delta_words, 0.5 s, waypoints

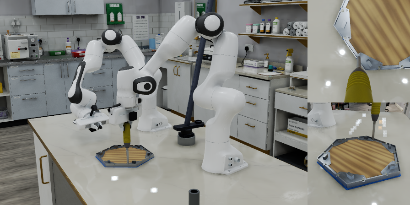R -320 606 1967, 62 26 -74, -77 0 -64, 9. L -140 509 1645, -5 100 3, 60 1 80, 34. Camera 707, 0 23 97, 100 2 0

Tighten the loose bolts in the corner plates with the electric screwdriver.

R right 0 open 1 L right 0 tipaway 0 close 7
